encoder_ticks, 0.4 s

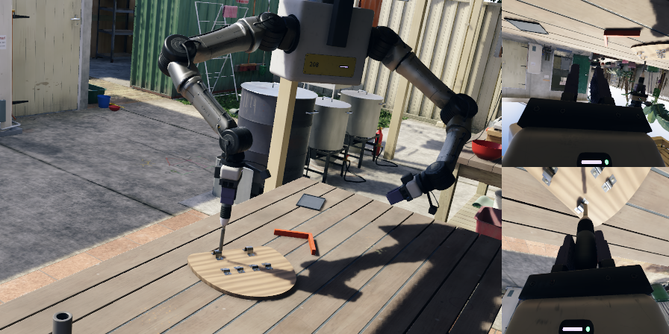R joints 54 71 -92 98 71 -57 -26, 398 -458 214, 0 0 -100, 86 -51 0, 31. L joints 54 37 -95 81 118 -68 -110, 392 142 195, -56 -52 -65, 68 -73 0, 22. Torso joints 568. Base. Camera 1803 -1072 801, -86 41 -30, 39 91 13
2659,2857,1002,3167,2854,1403,1750,31,2668,2467,965,2967,3393,1279,795,22,568,0,0,2048

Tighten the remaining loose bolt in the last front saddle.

2645,2842,999,3143,2848,1421,1748,0,2667,2466,965,2966,3393,1279,795,22,568,0,0,2048
